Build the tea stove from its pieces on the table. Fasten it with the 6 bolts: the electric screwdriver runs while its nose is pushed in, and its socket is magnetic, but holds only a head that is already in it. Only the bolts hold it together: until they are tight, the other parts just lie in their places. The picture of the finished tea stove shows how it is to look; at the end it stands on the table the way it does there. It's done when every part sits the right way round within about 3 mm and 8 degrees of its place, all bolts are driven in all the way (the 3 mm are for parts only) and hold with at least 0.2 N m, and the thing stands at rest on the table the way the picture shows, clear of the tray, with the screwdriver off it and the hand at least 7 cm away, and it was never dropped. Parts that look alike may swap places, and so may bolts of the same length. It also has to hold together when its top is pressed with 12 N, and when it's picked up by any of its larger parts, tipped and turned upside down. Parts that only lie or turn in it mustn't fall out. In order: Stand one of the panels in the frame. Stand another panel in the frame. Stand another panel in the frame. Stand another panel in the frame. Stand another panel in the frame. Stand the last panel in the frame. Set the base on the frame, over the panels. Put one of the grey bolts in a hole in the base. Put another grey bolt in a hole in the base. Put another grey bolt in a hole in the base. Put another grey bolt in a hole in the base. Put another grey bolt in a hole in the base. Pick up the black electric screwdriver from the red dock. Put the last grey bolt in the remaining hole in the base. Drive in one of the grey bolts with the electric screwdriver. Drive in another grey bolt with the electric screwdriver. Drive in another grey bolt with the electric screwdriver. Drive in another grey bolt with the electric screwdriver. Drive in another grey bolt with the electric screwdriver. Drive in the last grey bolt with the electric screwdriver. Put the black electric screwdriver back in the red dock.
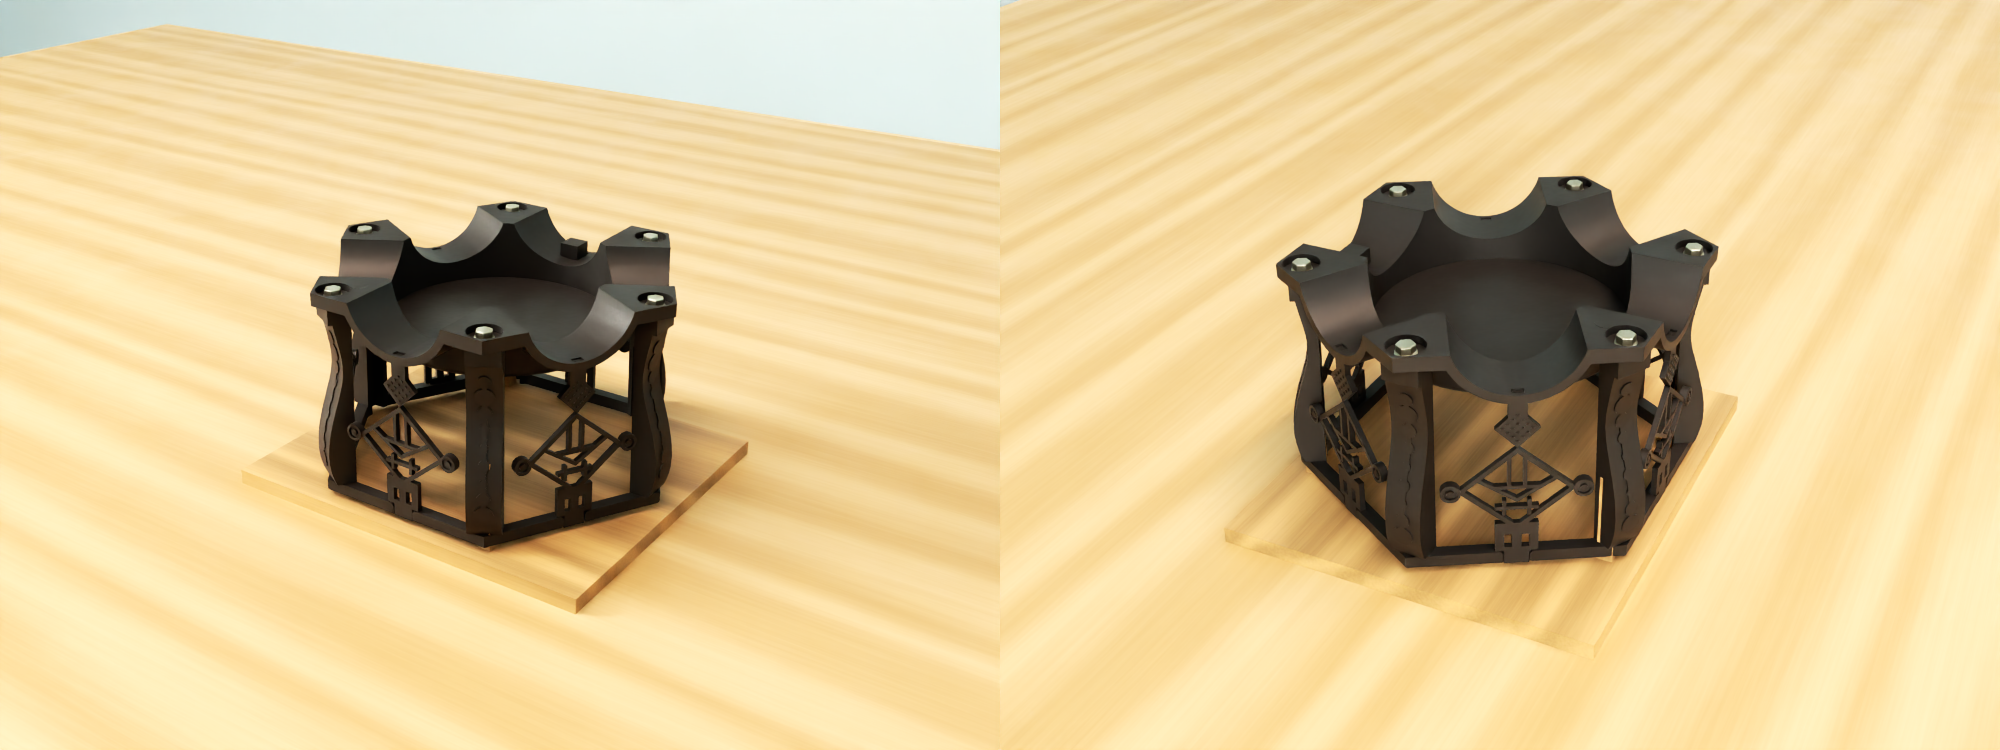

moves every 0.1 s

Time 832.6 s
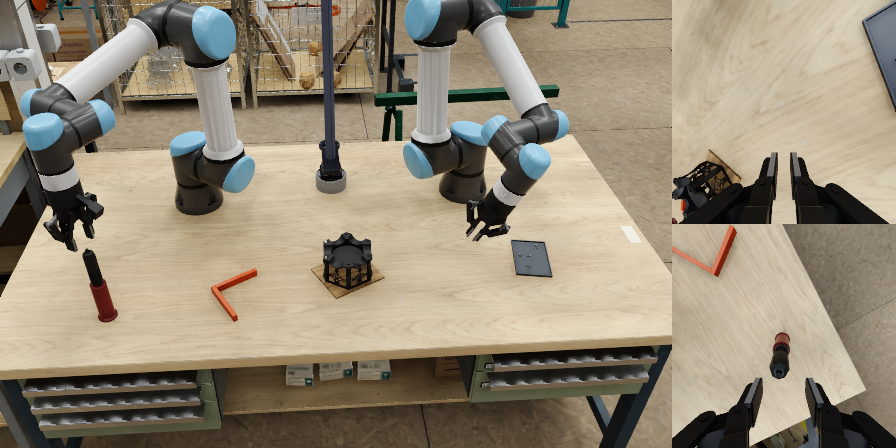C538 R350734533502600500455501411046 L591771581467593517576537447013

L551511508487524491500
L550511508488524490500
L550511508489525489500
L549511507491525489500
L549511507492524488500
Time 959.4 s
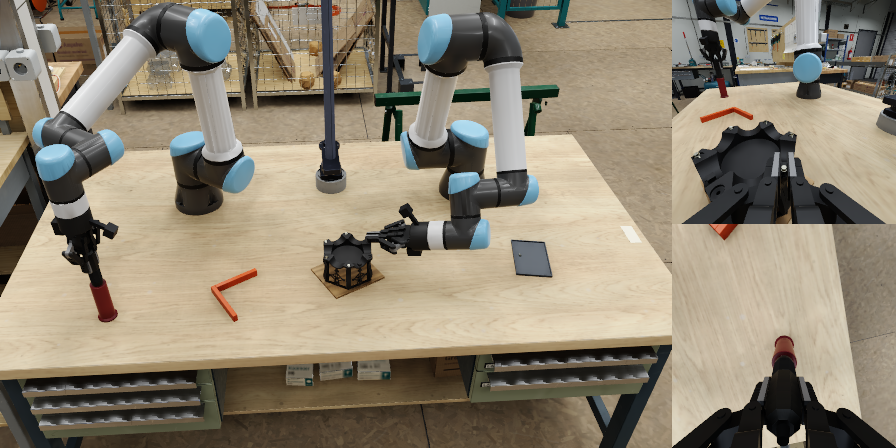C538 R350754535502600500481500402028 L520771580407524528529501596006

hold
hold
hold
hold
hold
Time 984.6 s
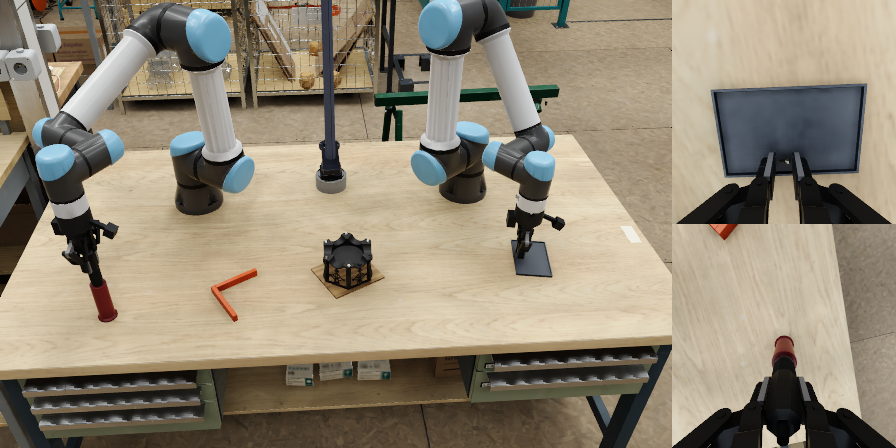C538 R350754535502600500481500402028 L625793589500600500484500401018

L500503500
R500500500 L500500500
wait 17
L500500500500500500496
hold
hold
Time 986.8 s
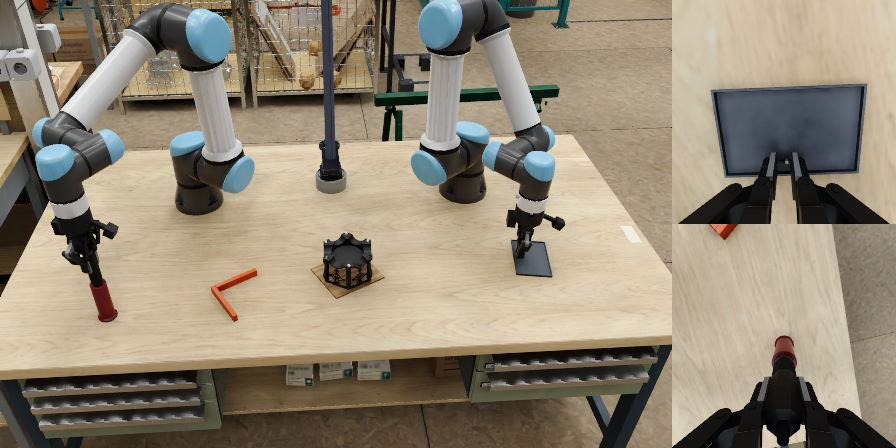C538 R350754535502600500481500402028 L625793589500600500484500401014

hold
L500500500500500500497
hold
L500500500500500500494
hold
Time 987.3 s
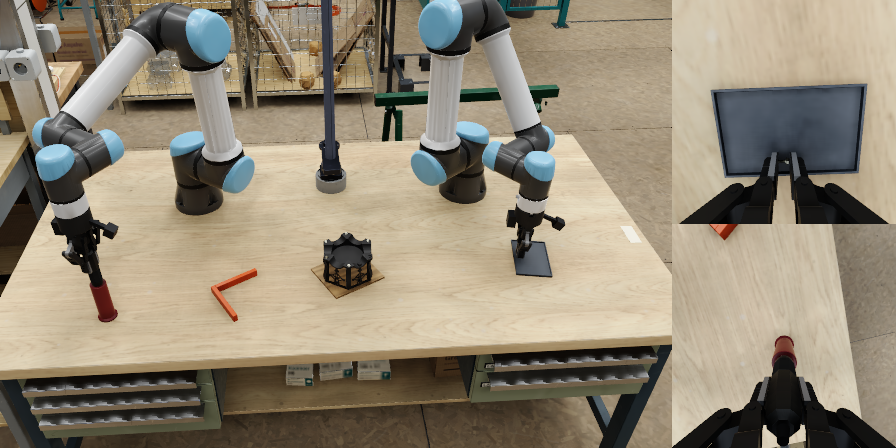C538 R350754535502600500481500402028 L625793589500600500484500401012

hold
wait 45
L500498500
L500494500
L502491500
L504489499
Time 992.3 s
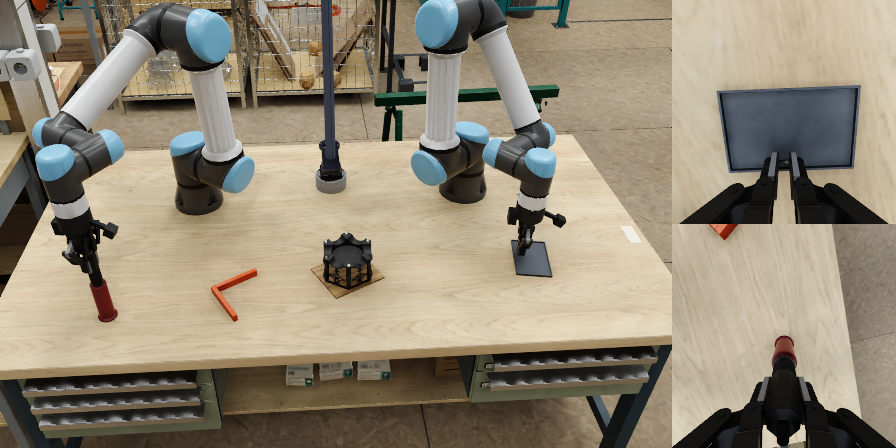C538 R350753535502600500481500402028 L625791589500600500484500401011

L507491497
L509497496
L507502497
L504504498
L501504499
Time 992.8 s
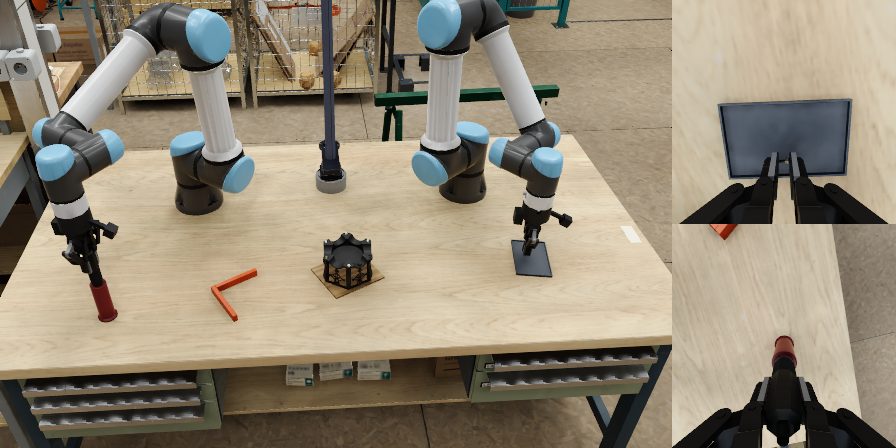C538 R350753535502600500481500402028 L629789588499600500484500401011

hold
hold
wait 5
L500501500
L500502500
L500503500
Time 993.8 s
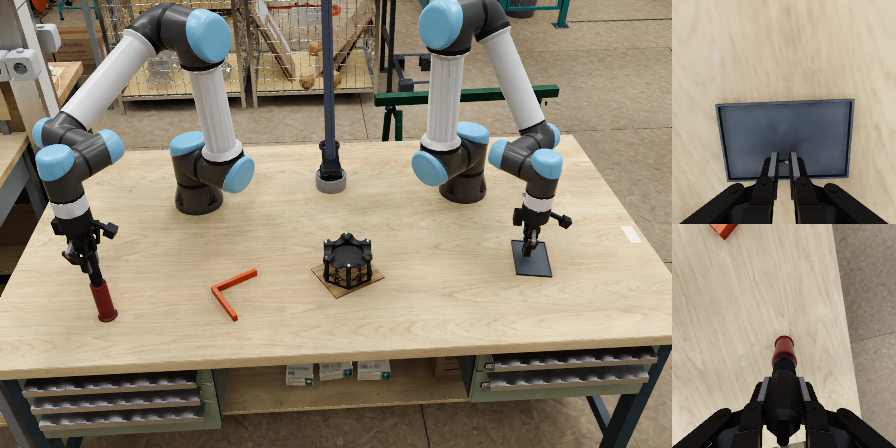C538 R350753535502600500481500402028 L629791588500600500484500401011

L501503500
L501503500
L500503500
L499503500
L500503501
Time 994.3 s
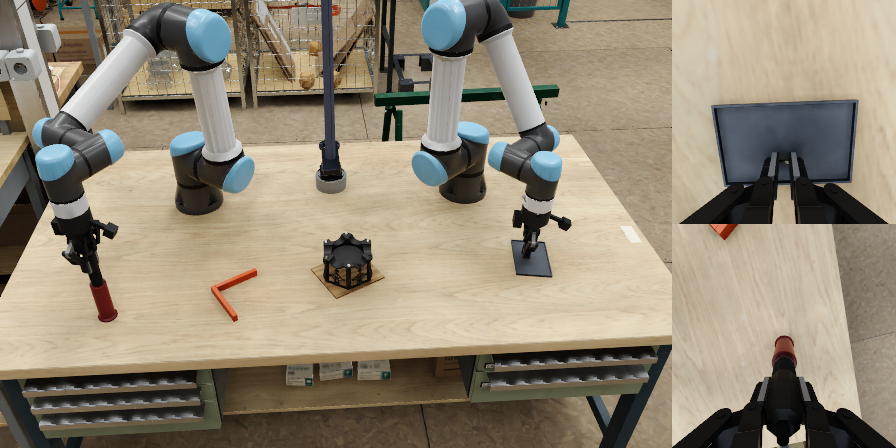C538 R350753535502600500481500402028 L629792588500600500484500401011

hold
L500501500
hold
hold
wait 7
L500500500500500500514
